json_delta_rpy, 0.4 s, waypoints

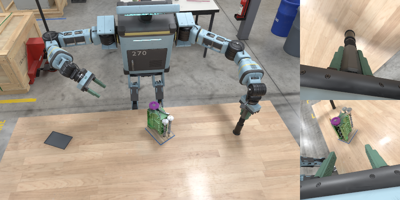R 406 -286 320, 28 77 -57, 94 -34 0, 70. L 538 542 173, 0 -1 -100, -94 -34 0, 31. Base. Camera 1338 -83 1191, -69 6 -72, 9 100 0

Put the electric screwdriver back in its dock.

{"right": {"position": {"x": 0.2, "y": 0.5, "z": -0.1}, "rotation": {"roll": 0.1, "pitch": 0.4, "yaw": 0.4}}, "left": {"position": {"x": 0.0, "y": 0.0, "z": -4.0}, "grip": 0.00}, "base": {"forward": 0.0, "left": 0.2, "turn_left": 0.0}}
